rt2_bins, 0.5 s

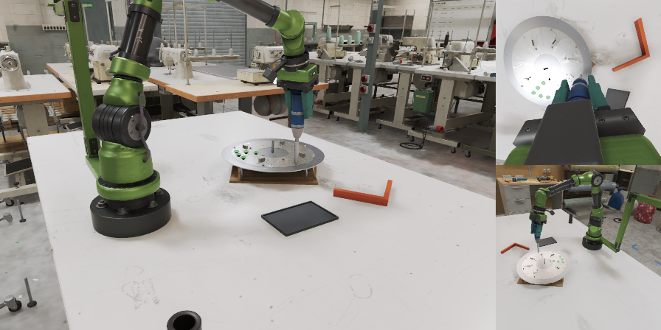R 452 -26 199, 26 8 -96, 30 -95 0, 37. Camera -172 -743 401, 51 79 -35, 84 -54 1

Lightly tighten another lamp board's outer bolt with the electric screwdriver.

0 129 128 132 128 128 128 254
